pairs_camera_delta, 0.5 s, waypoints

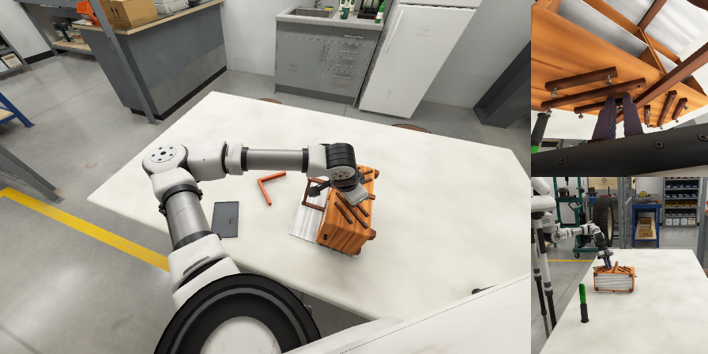R 258 61 608, 45 43 79, -39 -70 60, 11. Base. Head -16 49. Camera 668, 0 -65 -76

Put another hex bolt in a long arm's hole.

position x=-2 y=-11 z=-13 rotation rx=-0.1 ry=-0.1 rz=+0.2 grip=+4 | base forward=+0 left=+0 turn_left=+0.0 | head pan=+0.1 tilt=+0.0
